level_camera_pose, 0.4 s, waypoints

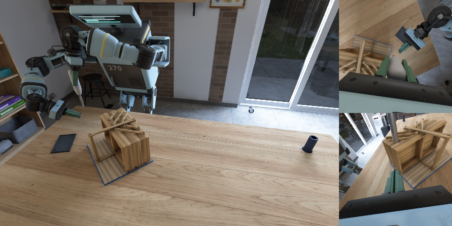R -488 542 817, 89 44 11, 12 0 -99, 2. L -448 341 798, -19 97 -14, -61 0 80, 33. Base. Camera 1468, 0 54 84, 100 0 0
R378635454589544511512500401002 L388585450481597486439500580033 B500500500

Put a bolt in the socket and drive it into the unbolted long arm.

R382633453597522493493499400004 L388585450481597486439500580000
